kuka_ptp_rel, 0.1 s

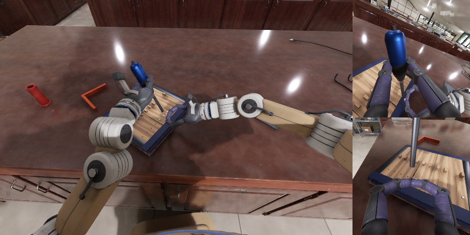R joints 54 31 -69 80 -29 9 140, 502 -29 73, 31 86 -41, 94 -34 -1, 0, tips 0 -7 129, 0 6 130. L joints 19 -5 -43 113 28 -46 106, 524 9 240, 92 -37 -13, -28 -86 43, 24, tips 0 -8 150, 0 -48 156. Torso joints 443. Base. Head -8 50. Camera 103 -12 547, 63 -9 -77, -14 -99 0

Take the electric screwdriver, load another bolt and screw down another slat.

R: PTP_REL {A1 0.00, A2 -0.13, A3 -0.04, A4 -0.22, A5 0.04, A6 0.07, A7 -0.09}
L: PTP_REL {A1 -0.17, A2 -0.02, A3 -0.14, A4 -0.05, A5 0.13, A6 0.23, A7 -0.10}
L: GRIP(9.2)
L: SET_thumb({thumb_x 0.0, thumb_y -1.0, thumb_z -2.0})
